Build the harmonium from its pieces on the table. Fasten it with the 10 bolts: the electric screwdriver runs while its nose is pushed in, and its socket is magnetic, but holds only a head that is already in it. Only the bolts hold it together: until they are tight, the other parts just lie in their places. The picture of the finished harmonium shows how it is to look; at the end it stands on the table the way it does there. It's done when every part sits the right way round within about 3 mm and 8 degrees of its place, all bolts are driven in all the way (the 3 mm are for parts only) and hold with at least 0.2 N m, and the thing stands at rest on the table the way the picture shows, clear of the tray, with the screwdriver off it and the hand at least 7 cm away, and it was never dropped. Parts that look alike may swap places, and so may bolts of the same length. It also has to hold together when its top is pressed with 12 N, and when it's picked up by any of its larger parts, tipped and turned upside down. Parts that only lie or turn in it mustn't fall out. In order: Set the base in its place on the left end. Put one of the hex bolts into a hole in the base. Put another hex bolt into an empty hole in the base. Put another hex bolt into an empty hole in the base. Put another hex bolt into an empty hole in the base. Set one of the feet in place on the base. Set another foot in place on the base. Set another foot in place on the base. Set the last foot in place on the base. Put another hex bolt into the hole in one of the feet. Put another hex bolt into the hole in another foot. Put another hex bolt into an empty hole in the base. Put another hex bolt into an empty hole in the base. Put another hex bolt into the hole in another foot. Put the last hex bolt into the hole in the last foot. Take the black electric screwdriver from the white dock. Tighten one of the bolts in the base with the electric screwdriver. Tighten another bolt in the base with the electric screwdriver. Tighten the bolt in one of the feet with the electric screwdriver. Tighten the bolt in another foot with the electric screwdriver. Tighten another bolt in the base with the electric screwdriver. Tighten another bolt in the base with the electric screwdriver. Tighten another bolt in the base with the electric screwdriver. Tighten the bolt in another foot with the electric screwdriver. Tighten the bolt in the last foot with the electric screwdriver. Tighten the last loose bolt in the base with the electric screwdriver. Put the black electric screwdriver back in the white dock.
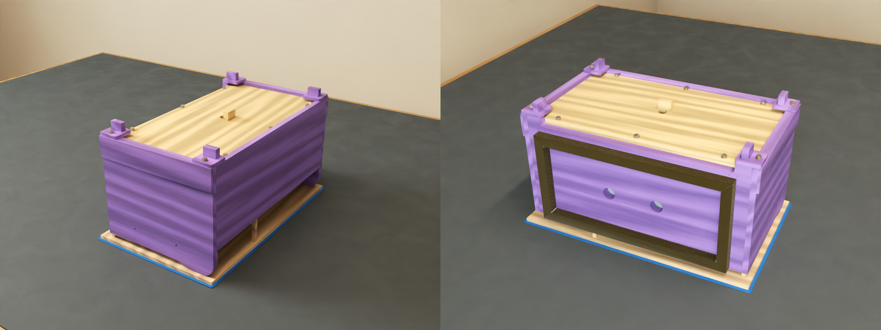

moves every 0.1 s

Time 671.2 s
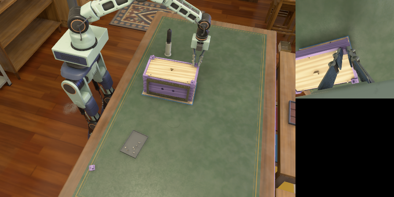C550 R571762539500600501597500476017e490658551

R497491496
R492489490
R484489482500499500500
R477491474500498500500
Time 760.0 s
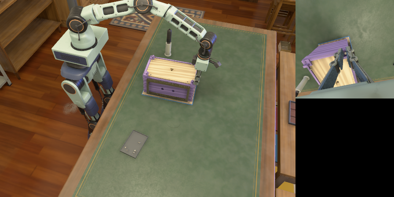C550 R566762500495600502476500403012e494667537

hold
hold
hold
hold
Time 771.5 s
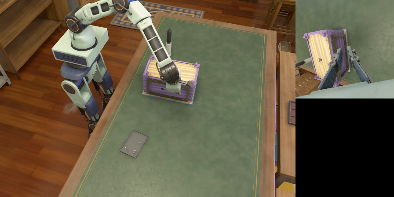C550 R536755475527587541495544411017e475646507

R464503467506500483500
R464504466503501483500
R464506465501501483500e472503466
R464509467500502482500
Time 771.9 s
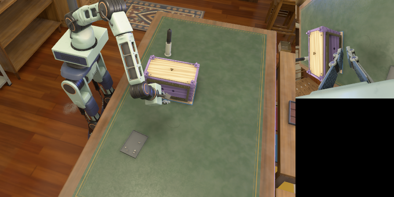C550 R520757460549575544506548412014e462645490

R462512467498503482500
R463512468495504483500
R467513470494505484500
R469514471492506484500
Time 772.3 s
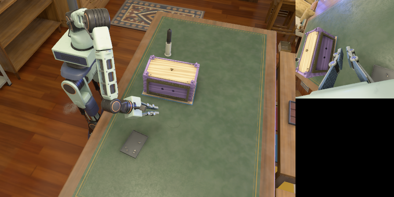C550 R504763446570562535511539409014e447649476

R468517471491507485500
R469521473490507486500
R470526475488507487500e472527476
R472532476487508488500
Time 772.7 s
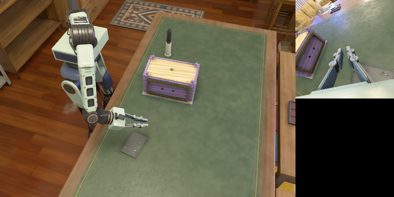C550 R490773434585549517507521403014e433659465

R477537479487508490500
R482540483488507491500
R486541487488507493500
R491538493491505495500
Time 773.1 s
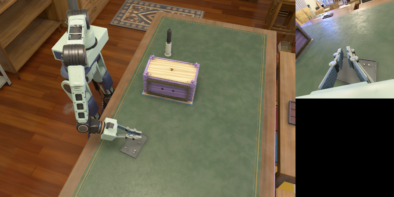C550 R483790427592540500499503400014e422678456

R496533497494504497500
R499523499496502498500
R499514500498501500500
R499506499
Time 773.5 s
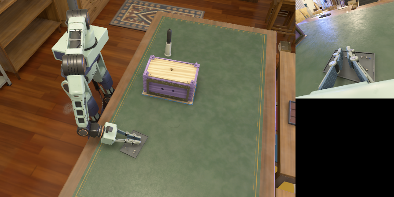C550 R482799427593537496497499400014e419689454

hold
hold
hold
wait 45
R500501501
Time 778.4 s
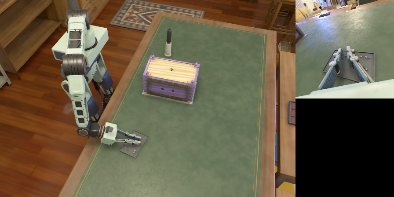C550 R482799427593537496496499400014e419689454

R500503502500501500500
R499506502
R499508501
R500507500
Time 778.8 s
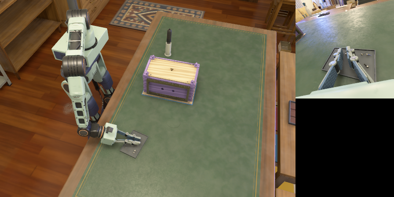C550 R481802427593537495496499400014e419691454

R501504500
R501502500
R500501500
hold
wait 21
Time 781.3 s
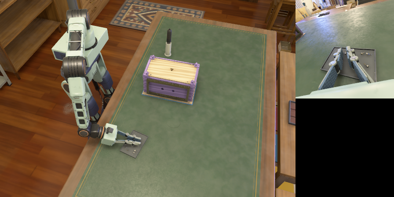C550 R482803427593537495496499400014e419693454

R500501500500500500493
R500501500500500500493
R500501500500500500493
hold
hold
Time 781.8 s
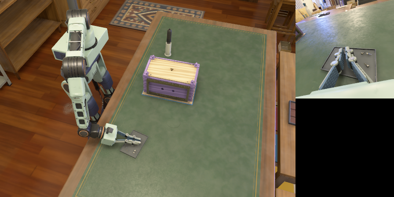C550 R482803427593537495496499400007e419693454

hold
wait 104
R500499500
R500497500
R500492500499499501500
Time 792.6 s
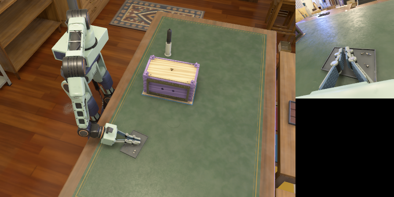C550 R481802427593537495496498400007e419692454

R501484501498497502500e509481502
R501477502495493505500
R500470505491487508500
R500464508489483510500
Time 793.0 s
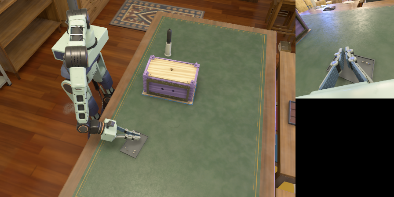C550 R482791429589546504510488401007e424680456

R500460512487481512500
R502459517486479513500
R504461521486478513500
R504466524487477512500
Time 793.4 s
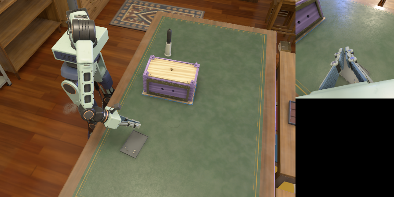C550 R483773437575564518543474414007e434655466

R504471528487476512500
R503474532487476512500
R502478535487476511500
R501481537487475510500
